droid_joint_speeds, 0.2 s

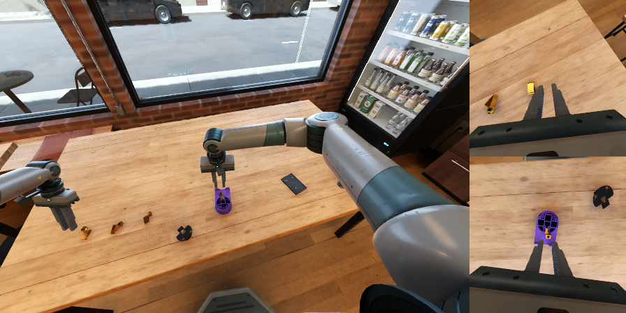R joints 77 14 -100 89 77 -77 80, 588 2 119, 0 -1 -100, 3 100 -1, 23. L joints 63 58 -91 58 -93 86 -8, 503 631 50, -39 6 -92, 16 99 0, 21. Torso joints 806. Base. Camera 136 -7 772, 68 -9 -73, -13 -99 0

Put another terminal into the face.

[0.00, 0.00, 0.00, 0.00, 0.00, 0.00, 0.00, 0.82, 0.04, -0.07, 0.01, -0.04, 0.02, 0.05, 0.06, 0.83, 0.000, 0.000, 0.000, 0.00]
